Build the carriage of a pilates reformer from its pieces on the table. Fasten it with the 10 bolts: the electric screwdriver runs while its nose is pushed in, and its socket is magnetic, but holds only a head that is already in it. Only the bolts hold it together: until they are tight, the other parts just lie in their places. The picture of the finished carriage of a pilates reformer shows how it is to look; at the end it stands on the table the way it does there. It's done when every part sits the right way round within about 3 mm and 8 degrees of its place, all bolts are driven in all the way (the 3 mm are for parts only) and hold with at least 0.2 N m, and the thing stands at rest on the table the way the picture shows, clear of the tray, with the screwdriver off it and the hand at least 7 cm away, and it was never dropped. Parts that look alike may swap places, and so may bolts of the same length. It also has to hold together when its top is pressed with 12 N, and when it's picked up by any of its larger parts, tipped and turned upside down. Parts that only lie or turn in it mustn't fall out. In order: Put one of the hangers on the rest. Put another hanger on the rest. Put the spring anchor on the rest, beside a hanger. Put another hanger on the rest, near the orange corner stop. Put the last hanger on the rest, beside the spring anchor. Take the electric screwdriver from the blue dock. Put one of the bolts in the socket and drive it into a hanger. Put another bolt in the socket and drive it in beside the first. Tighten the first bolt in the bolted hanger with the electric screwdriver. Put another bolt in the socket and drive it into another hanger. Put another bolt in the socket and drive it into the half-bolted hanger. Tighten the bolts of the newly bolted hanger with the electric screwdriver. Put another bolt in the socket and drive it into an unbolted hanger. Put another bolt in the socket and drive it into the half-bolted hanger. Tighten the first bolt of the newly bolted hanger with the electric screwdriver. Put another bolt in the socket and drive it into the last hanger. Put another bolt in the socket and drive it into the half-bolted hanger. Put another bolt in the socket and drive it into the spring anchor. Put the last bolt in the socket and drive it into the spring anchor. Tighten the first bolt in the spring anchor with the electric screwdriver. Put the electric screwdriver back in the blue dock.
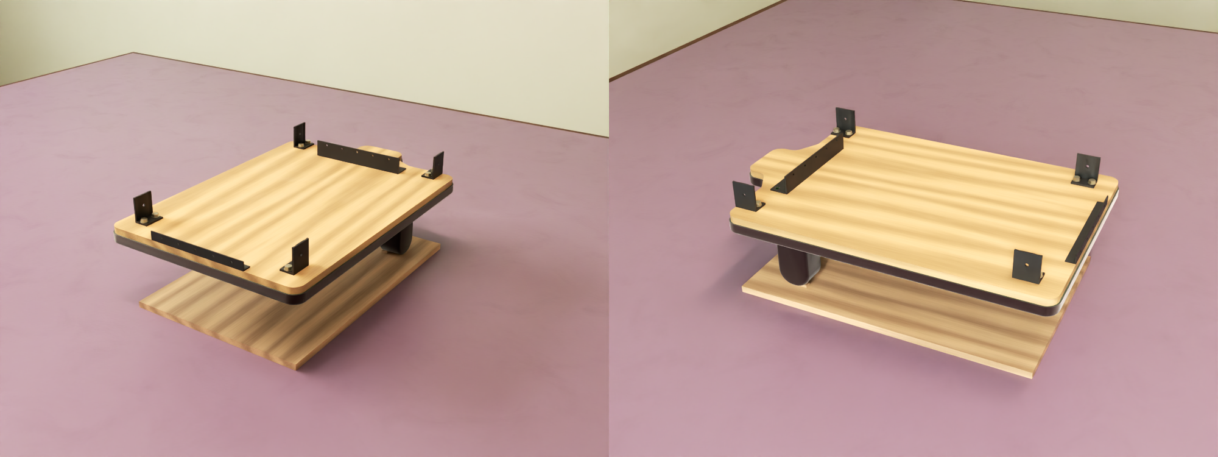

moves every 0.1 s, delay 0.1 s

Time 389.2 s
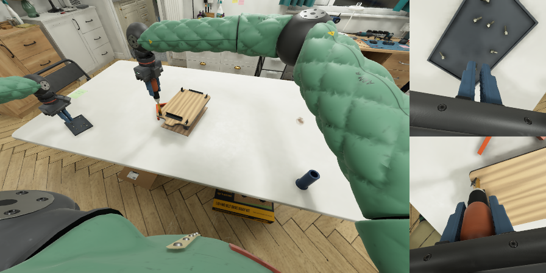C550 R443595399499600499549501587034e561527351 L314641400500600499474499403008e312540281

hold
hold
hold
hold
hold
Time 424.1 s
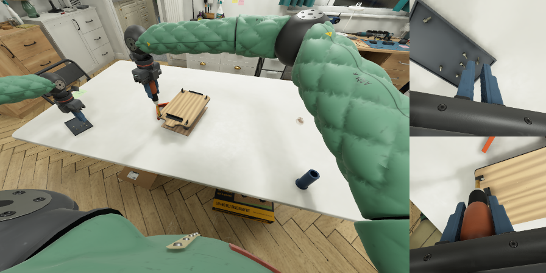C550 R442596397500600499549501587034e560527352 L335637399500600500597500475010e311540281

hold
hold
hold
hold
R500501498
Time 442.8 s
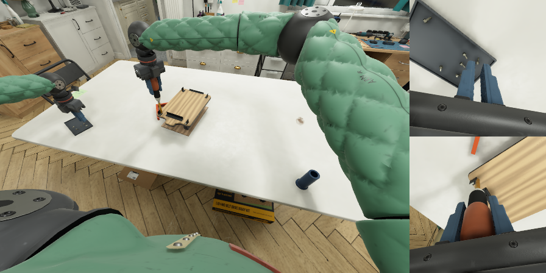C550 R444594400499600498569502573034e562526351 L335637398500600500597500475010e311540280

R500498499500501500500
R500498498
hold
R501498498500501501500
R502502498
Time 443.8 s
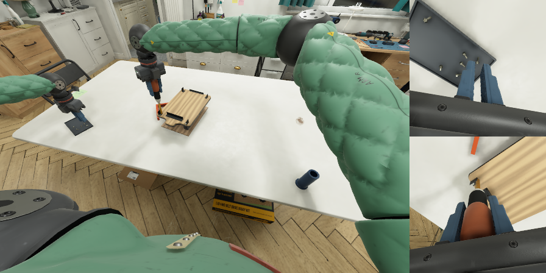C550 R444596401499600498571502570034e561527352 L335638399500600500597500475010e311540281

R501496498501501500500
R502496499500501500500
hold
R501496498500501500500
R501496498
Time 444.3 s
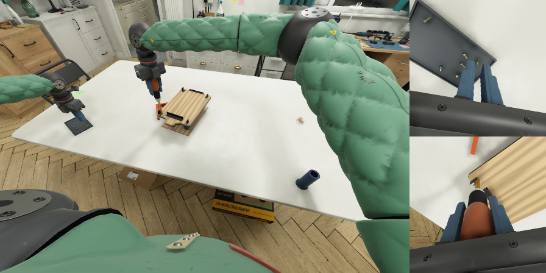C550 R444595400498600498572503569034e562526351 L335637398500600500597500475010e311540280

hold
R501496499500501500500
hold
hold
hold
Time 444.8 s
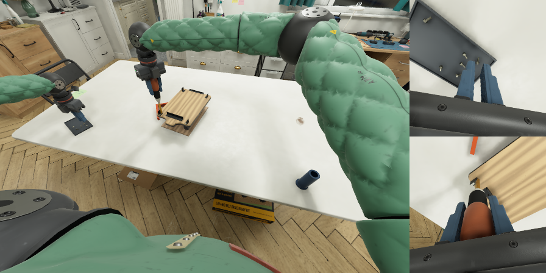C550 R444595400498600498573502568034e562526351 L335637398500600500597500475010e311540280

hold
hold
hold
hold
hold
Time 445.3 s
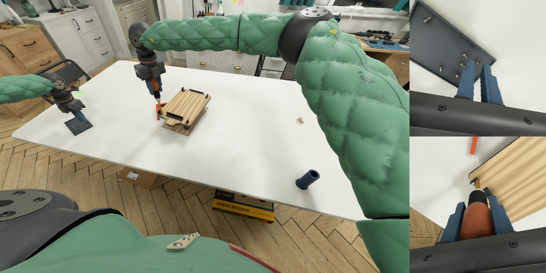C550 R444595400498600498573502568034e562526351 L335637398500600500597500475010e311540280

hold
hold
hold
R501499499
R500505499
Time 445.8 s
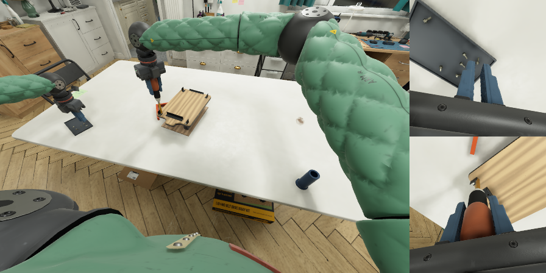C550 R444595400498600498573502568034e562526351 L335637398500600500597500475010e311540280

R500508499
R500502499
R501496499501501500500
R501495499501502500500
R501496500500502500500
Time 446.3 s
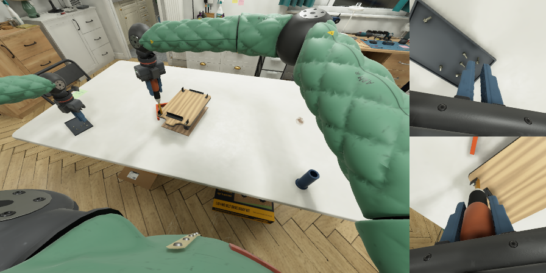C550 R444596401499600498573502568034e561526352 L335637399500600500597500475010e311540281

R501496500500503500500
R502496499501504500500
R502496498502504500500
R502496499501503500500
hold
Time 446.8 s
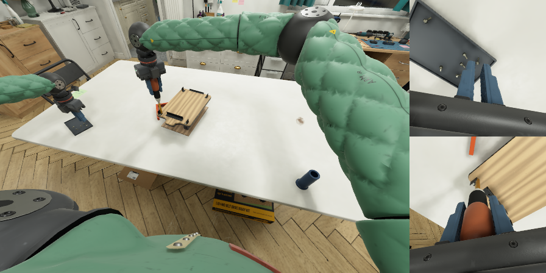C550 R444595400498600498577503563034e562526351 L335637398500600500597500475010e311540280

hold
hold
hold
hold
hold
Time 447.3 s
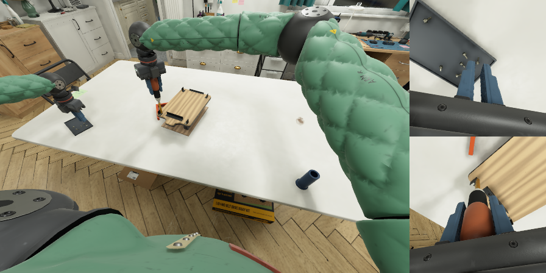C550 R444595401498600498578503562034e562526351 L335637398500600500597500475010e311540280

hold
hold
hold
hold
hold
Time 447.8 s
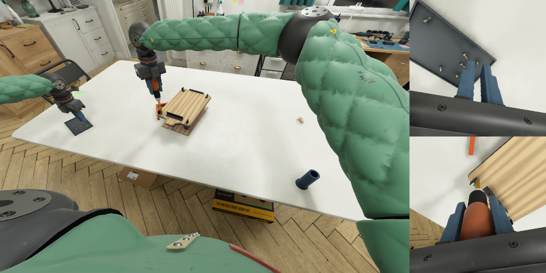C550 R444595401498600498578503562034e562526351 L335637398500600500597500475010e311540281

hold
R501503499
R500509499
R501504499
R502494499501501500500
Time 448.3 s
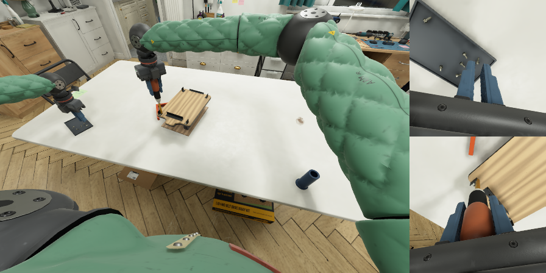C550 R444596401498600498578503562034e561527352 L335637399500600500597500475010e311540281

R502493499501502500500
R501496499500503499500
R501495499500503499500
R501496498501503500500
R502496498501503500500 L501497498
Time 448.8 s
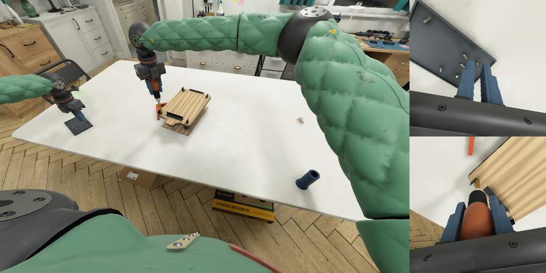C550 R444595400498600497580503559034e562526351 L335638398500600500597500475010e311540280

R502496499500503499500
R501496499500503499500
hold
hold
hold
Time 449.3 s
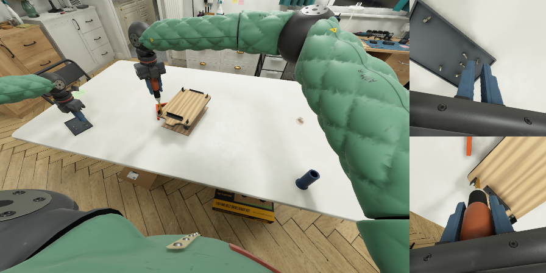C550 R444595401499600498583502555034e561525351 L335637398500600500597500475010e311540280

hold
hold
hold
hold
hold
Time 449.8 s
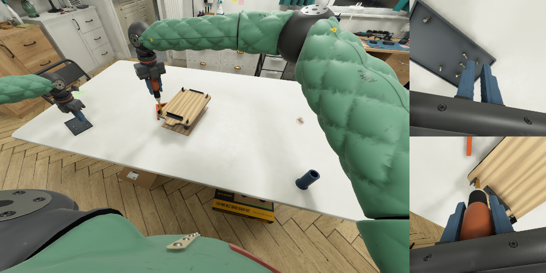C550 R444595400499600498583502555034e561525351 L335637398500600500597500475010e311540280

hold
hold
hold
R501500499
R500506499
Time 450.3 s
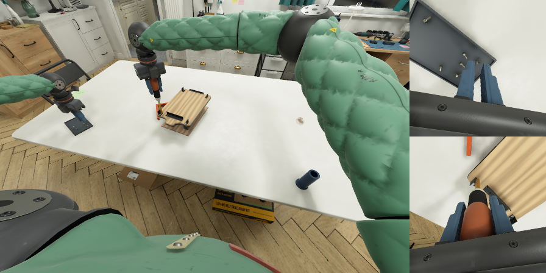C550 R444595401499600498583502555034e561525351 L335637398500600500597500475010e311540280

R500509498
R500503498
R501498499500501500500
R501495499500502500500
R502494499500503500500
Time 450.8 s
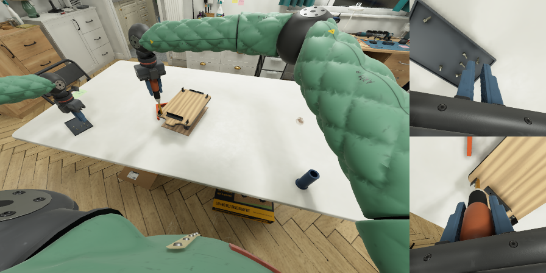C550 R444596401499600498583502555034e561526351 L335638399500600500597500475010e311540281

R502494499500503500500
R501494499500503500500
R501495499501503500500
R501497498501503500500
hold
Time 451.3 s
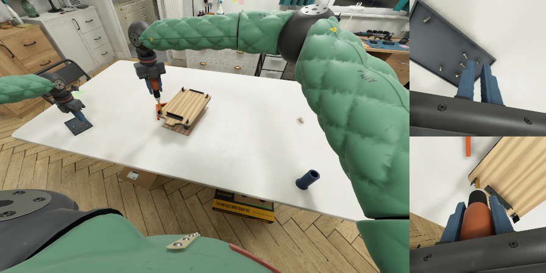C550 R444594401499600498586502550034e561525351 L335637398500600500597500475010e311540280

R500498499500501500500
hold
hold
hold
hold
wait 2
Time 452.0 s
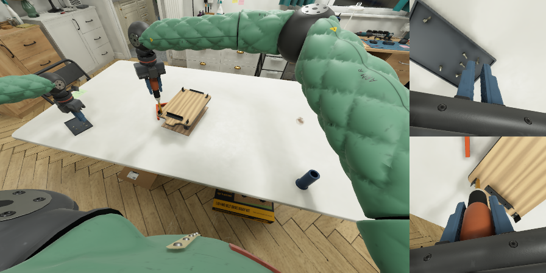C550 R444594401499600498587502549034e561525351 L335637398500600500597500475010e311540280

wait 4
R501499499
R501505499
R501509499
R501504498
R500497498500501500500
R500494498500502501500
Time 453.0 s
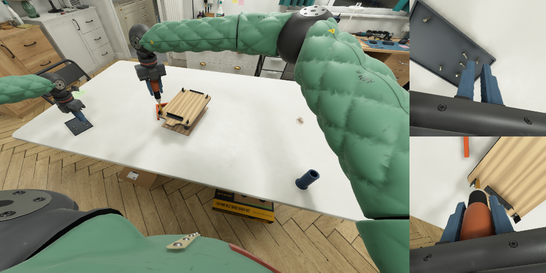C550 R444596401499600498587501549034e561526352 L335637399500600500597500475010e311540281

R500494499500503501500
R501494499500503500500
R501495498500503500500
R501497498500503501500
R501498498500503501500
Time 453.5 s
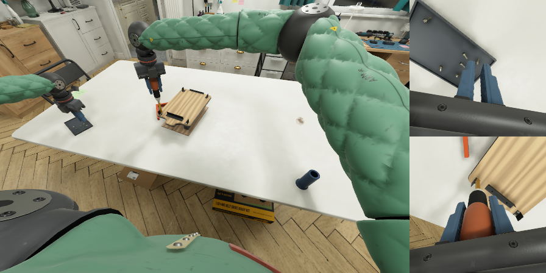C550 R444594401499600498590502544034e561524351 L335637398500600500597500475010e311540280

hold
hold
hold
hold
R501497499
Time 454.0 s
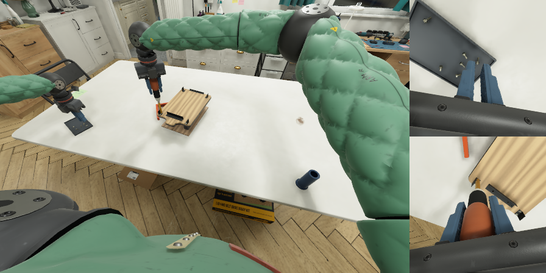C550 R444595400498600498591503542034e562525351 L335637398500600500597500475010e311540280

hold
hold
hold
hold
hold
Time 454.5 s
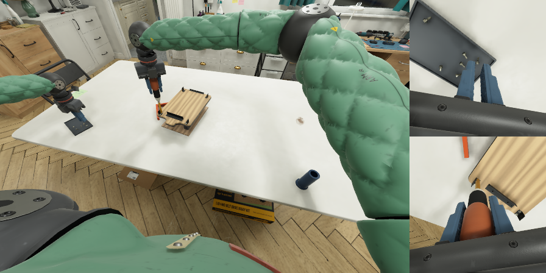C550 R444594401498600498591503542034e562525351 L335637398500600500597500475010e311540280

hold
hold
hold
R500500499
R500506499
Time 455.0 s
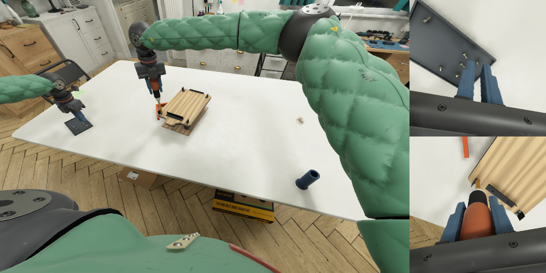C550 R444595401498600498591503542034e562525351 L335637398500600500597500475010e311540280

R500507499
R501502499501501500500
R501496499
R501494499500502501500
R500495499500503502500
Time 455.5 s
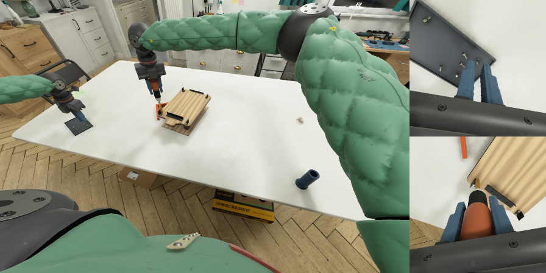C550 R444595401499600499591501541034e561524351 L335638399500600500597500475010e311540281

R501495498500503501500
R500495498500503500500
R501496498500504500500
hold
R501498499
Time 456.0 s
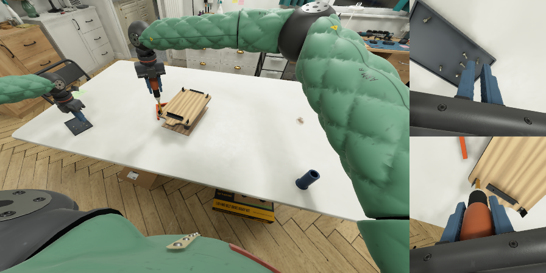C550 R444594401499600498594502535034e561524351 L335637398500600500597500475010e311540280

R501498499500501500500
hold
hold
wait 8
R501500499
R501505499
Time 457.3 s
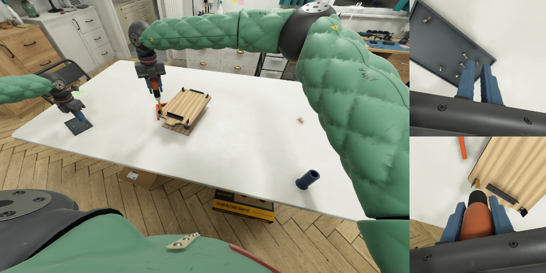C550 R444594401499600498594502534034e561524351 L335637398500600500597500475010e311540280

R501505499
R501504498
hold
R500503499
R500503499
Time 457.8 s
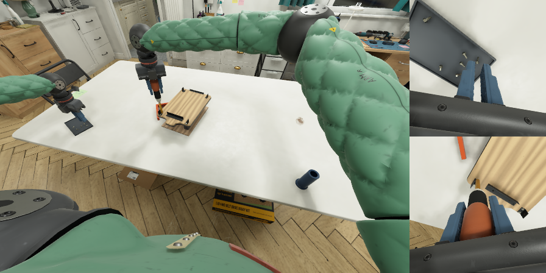C550 R444596401499600498594502534034e561525351 L335637399500600500597500475010e311540281

R501503499
hold
R500501499501501500500
hold
hold
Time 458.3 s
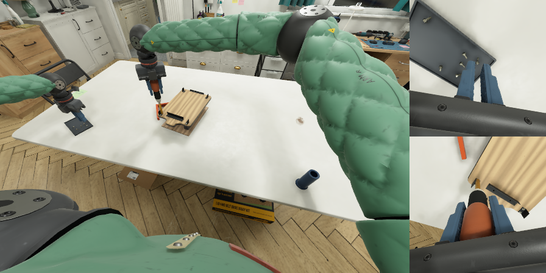C550 R444597401499600498594502534034e561525351 L335637399500600500597500475010e311540281

hold
R501501499
R501498498
R501494498
R500492498
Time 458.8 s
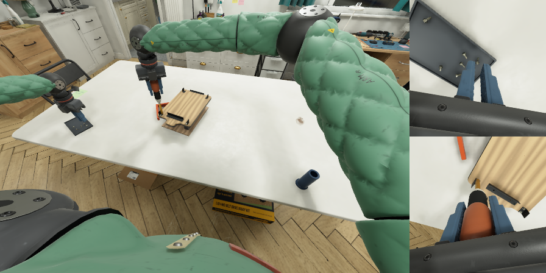C550 R444597401499600498594502533034e561525351 L335637399500600500597500475010e311540281

R500492499
R501493499500501501500
hold
R501497498501501501500
R501497498501502500500
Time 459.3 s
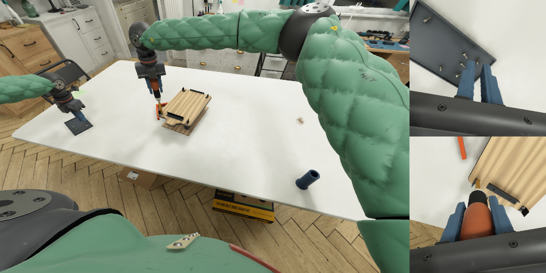C550 R444595401498600498595502532034e561524351 L335637398500600500597500475010e311540280

R501497499500503500500
R501498499500503500500
R501498499500503500500
R501497499500504500500
hold
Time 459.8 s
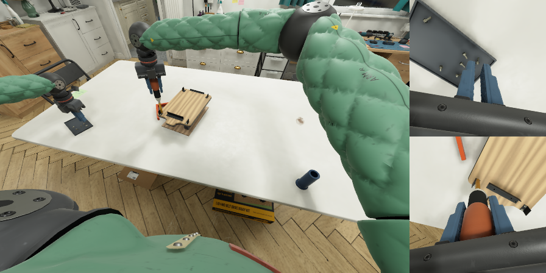C550 R444595401498600498596502528034e562524351 L335637398500600500597500475010e311540280

hold
hold
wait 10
R500500498
R501506498
R501507499
